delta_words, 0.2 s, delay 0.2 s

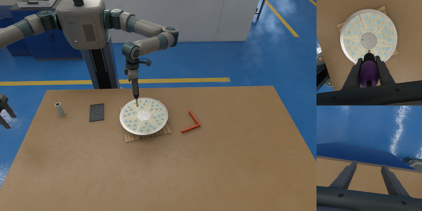R -873 992 779, 0 100 0, -3 0 100, 70. L -130 840 884, 1 100 -1, 4 -1 -100, 35. Base. Camera 1109, 0 74 67, 100 0 0

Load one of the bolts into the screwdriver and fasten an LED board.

R right 36 down 4 away 15 cw 2 close 1 L up 1 close 35 B500500500
